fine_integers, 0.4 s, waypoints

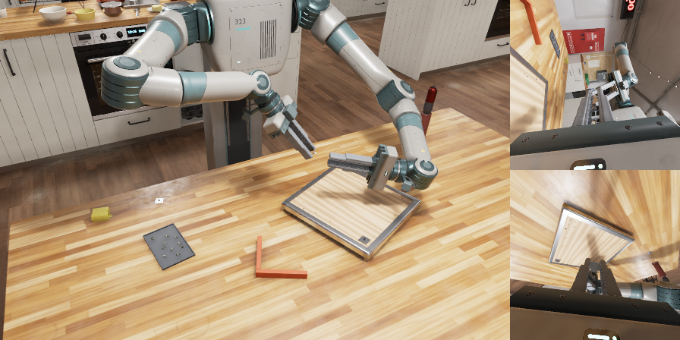R 500 -2 186, 32 54 -78, -68 70 20, 24. L 567 38 184, -50 -86 13, 11 9 99, 14. Camera 1320 -555 820, -74 34 -58, 42 91 0
50049,-200,18572,-8838,24063,5668,2352,56726,3759,18354,14133,-3453,-4699,1364

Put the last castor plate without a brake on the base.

53829,-2215,19126,-11564,21306,5129,0,56501,3433,18289,14129,-3453,-4714,1364
